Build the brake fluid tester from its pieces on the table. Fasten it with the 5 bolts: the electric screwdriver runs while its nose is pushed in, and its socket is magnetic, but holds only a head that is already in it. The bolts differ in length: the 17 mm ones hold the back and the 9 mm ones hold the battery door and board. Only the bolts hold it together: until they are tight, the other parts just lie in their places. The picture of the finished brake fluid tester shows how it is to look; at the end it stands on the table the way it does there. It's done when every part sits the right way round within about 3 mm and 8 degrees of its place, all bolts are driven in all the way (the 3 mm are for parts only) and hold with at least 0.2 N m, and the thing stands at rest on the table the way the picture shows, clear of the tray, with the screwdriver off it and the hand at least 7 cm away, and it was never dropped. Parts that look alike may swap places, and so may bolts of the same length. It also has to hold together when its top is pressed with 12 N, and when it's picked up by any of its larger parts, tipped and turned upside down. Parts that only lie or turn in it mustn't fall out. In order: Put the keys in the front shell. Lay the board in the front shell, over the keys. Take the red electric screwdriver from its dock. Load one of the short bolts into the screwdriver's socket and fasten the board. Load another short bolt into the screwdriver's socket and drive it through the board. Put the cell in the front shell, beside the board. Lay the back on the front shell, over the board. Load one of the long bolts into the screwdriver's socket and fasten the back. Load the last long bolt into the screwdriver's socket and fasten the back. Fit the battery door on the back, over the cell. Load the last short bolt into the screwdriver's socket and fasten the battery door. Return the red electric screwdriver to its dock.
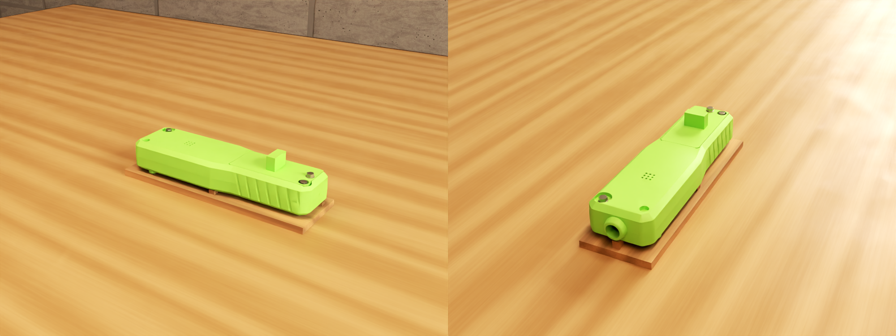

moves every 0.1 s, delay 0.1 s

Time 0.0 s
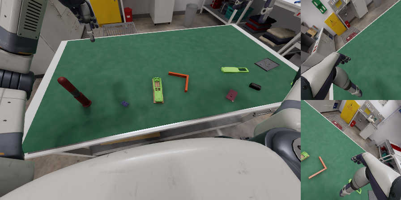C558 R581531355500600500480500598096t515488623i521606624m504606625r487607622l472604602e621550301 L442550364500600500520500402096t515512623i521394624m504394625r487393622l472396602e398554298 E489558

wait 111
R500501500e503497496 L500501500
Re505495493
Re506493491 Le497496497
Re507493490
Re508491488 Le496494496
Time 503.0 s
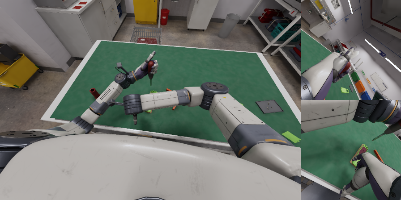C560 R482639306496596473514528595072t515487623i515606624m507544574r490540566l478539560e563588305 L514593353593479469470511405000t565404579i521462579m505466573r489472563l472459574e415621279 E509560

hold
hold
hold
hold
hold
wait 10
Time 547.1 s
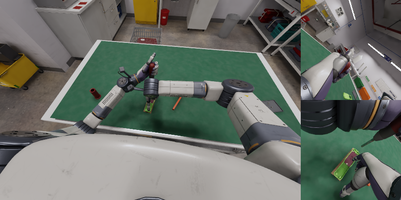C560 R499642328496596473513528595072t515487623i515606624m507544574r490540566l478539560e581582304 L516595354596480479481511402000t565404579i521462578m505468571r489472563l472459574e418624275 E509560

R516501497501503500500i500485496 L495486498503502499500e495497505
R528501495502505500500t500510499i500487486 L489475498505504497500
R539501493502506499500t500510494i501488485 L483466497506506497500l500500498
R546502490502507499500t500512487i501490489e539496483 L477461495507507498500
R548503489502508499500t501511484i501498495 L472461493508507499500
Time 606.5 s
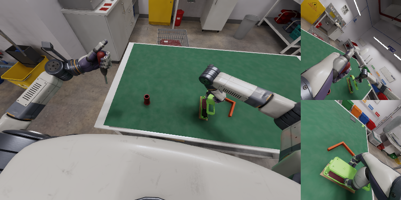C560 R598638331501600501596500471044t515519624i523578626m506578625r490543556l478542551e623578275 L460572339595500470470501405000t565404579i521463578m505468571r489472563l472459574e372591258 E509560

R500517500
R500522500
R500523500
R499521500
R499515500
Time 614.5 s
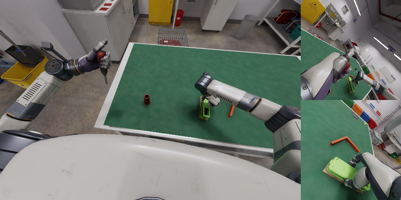C560 R598652331501600501596499471044t515519624i525578626m507578625r490543556l478542551e620584275 L460572339595500470470501405000t565404579i521463578m505468571r489472563l472459574e372591258 E509560

Ri498486497
hold
hold
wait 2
R501500499501500501500
R501499499501500503500
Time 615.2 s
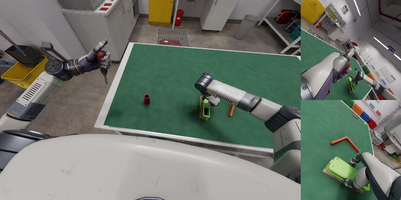C560 R598652331501600501596500471044t515519624i524578625m506578625r490543556l478542551e620583274 L460572339595500470470501405000t565404579i521463578m505468571r489472563l472459574e372591258 E509560

R502499498502500506500
R503500498503500508500
R504501497503500508500
R503502498503500506500
R501502499502500503500
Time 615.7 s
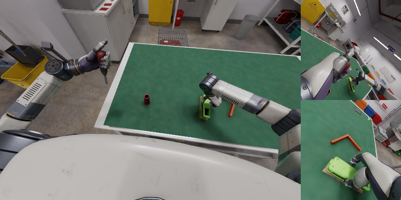C560 R598652331490599505595511471044t515519624i524578625m506578625r490543556l478542551e624582269 L460572339595500470470501405000t565404579i521463578m505468571r489472563l472459574e372591258 E509560

R499502500
R499502500
R498502501
R497501501
R497500500
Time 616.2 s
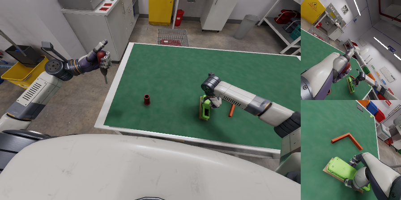C560 R598653331488599507595513471044t515519624i524578625m506578625r490543556l478542551e624583269 L460572339595500470470501405000t565404579i521463578m505468571r489472563l472459574e372591258 E509560

R497500500499500498500e498498505
R497500500498500496500
R498501501498500494500
R498501501498500493500
R498501501498500493500
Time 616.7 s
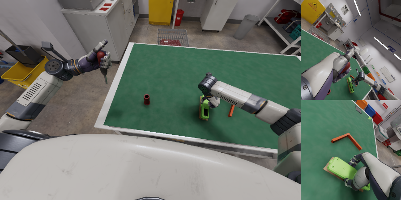C560 R597654331494600504596507471044t515519624i524578625m506578625r490543556l478542551e621583273 L460572339595500470470501405000t565404579i521463578m505468571r489472563l472459574e372591258 E509560

R499501501498500495500
R500501501499500497500 Lm500499495
R501500501t503528493
R501501501
R501501502t503528492
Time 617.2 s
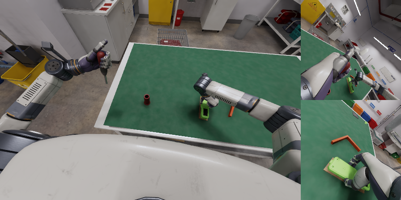C560 R597654332501600502596500471044t515519624i524578625m506578625r490543556l478542551e619584275 L460572339595500470470501405000t565404579i521463578m505468570r489472563l472459574e372591258 E509560

R500502501
hold
hold
R501500500
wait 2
R500500500
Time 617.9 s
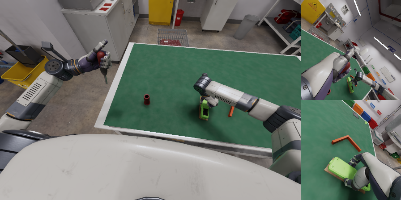C560 R597655332501600502596500471044t515519624i524578625m506578625r490543556l478542551e619584275 L460572339595500470470501405000t565404579i521463578m505468570r489472563l472459574e372591258 E509560

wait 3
R501501499
hold
R500501499
R500501499
R500501498500499500500
R501500498
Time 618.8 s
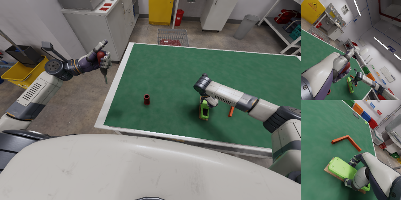C560 R597655332501600502596500471044t516519624i524578625m506578625r490543556l478542551e619584275 L460572339595500470470501405000t565404579i521463578m505468570r489472563l472459574e372591258 E509560

R501500497500499500500
hold
R501500498
R501500499
R501500500
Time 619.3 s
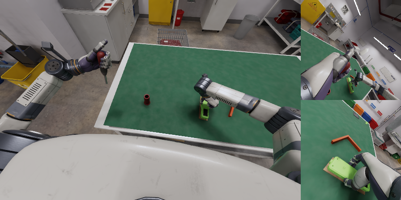C560 R598655331501600502596500472044t517519624i524578625m506577625r490543556l478542551e620584274 L460572339595500470470501405000t565404579i521463578m505468570r489472563l472459574e372591258 E509560

R500500501500501500500
R500500502
R499500501500501500500
R499500500500501500500
R499500499
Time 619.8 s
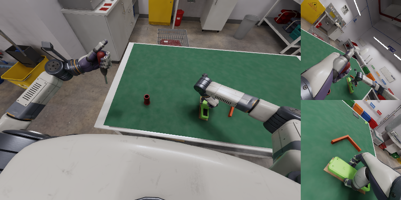C560 R597655331501600502596500471044t516519624i524578625m506578625r490543556l478542551e619585275 L460572339595500470470501405000t565404579i521463578m505468570r489472563l472459574e372591258 E509560

R499500499500501500500t501528492
R500500498
hold
R501500499
R502500500
hold
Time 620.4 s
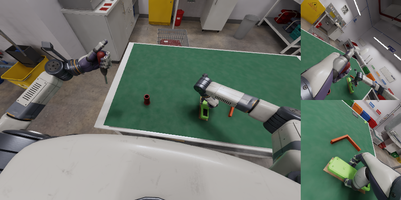C560 R597655331501600502595500470044t516519624i524578625m506578625r490543556l478542551e619585274 L460572339595500470470501405000t565404579i521463578m505468570r489472563l472459574e372591258 E509560

R502500501500499500500
R501500500i499486498
R500500500500499500500
R499500499500499500500
hold
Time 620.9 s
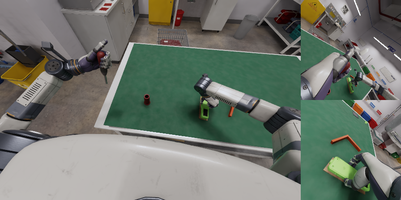C560 R598655331501600502596500471044t516519624i524578625m506577625r490543556l478542551e620585274 L460572339595500470470501405000t565404579i521463578m505468570r489472563l472459574e372591258 E509560

R499500499500499499500
R498500500
hold
R499500501
R500500501
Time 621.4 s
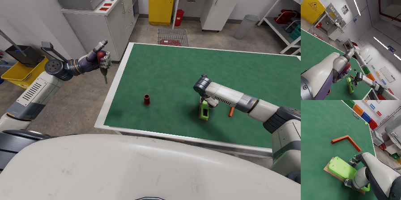C560 R597655331501600502596499472044t516519624i524578626m506578625r490543556l478542551e619585275 L460572339595500470470501405000t565404579i521463578m505468570r489472563l472459574e372591258 E509560

R501500501
R501500500501501500500
hold
R501501499
hold
hold
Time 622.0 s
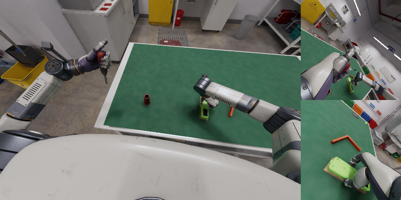C560 R597656331501600503596499471044t516519624i524578626m506578625r490543556l478542551e619585274 L460572339595500470470501405000t565404579i521463578m505468570r489472563l472459574e372591258 E509560

R501502500
hold
Rt501529492i499485497m499485496 Li500500496m500500496r500500497
Li500501496r500500497
Lm500500496
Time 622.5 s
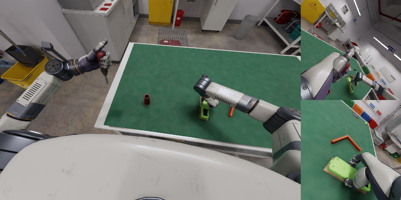C560 R598656331502600503596499471040t515520624i524576625m506576624r490543556l478542551e619585274 L460572339595500470470501405000t565404579i521464575m505468567r489472561l472459573e373591258 E509560

Rm500486496 Lr500500497
Rt502529492 Ll500500498
Li500500496m500500496
Lr500500497
Ll500500499
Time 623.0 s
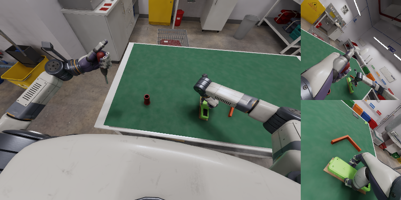C560 R598656331501600503596499471040t515520624i524576625m506576624r490543556l478542551e619585274 L460572339595500470470501405000t565404579i521464574m505469565r489472560l472460572e372591258 E509560

Li500500496
hold
Ll500500498
Lm500500496
hold
Lr500500497l500500499
hold
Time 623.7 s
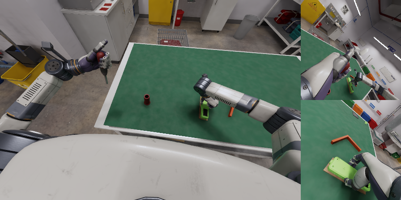C560 R598656331501600503596499471040t515520624i524576625m506576624r490543556l478542551e619585274 L460572339595500470470501405000t565404579i521465574m505469565r489472559l472460572e372591258 E509560

hold
Li501500496
Ri498485497 Ll500500498
hold
hold
Li500500496
Ll500500498
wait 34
Rt503530491
hold
hold
Rt502529492
hold
hold
hold
hold
hold
hold
Rt501520496i499490499m500491498
Rt500505500i500498500m500498500
Rt500499500i500502500m500501500
Rt500497500i500504500m500503500
Rt500497500m500504500
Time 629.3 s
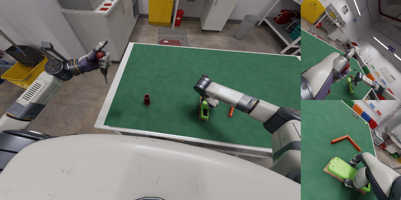C560 R598656331501600503596499471045t515517624i524578625m506578624r490543556l478542551e619585274 L460572339595500470470501405000t565404579i521465574m505469564r489473559l472461572e372591258 E509560

hold
Rt500494500i500503500m500504500r500499502l500499501
Rt500495500m500502501r500496504l501497503
Rr500497507l500498506
Rt500499500r500498506l500499506
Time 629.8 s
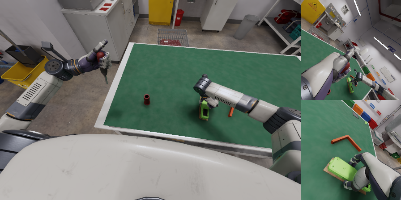C560 R598656331502600503596499471056t515511624i524582626m506582625r490540560l479539554e619585274 L460572339595500470470501405000t565404579i521465574m505469564r489473559l472461572e372591258 E509560

Rt500497500i500503500m500503500r500500505
Rr500501503l500500503
hold
Rr500500501
hold
R499498500
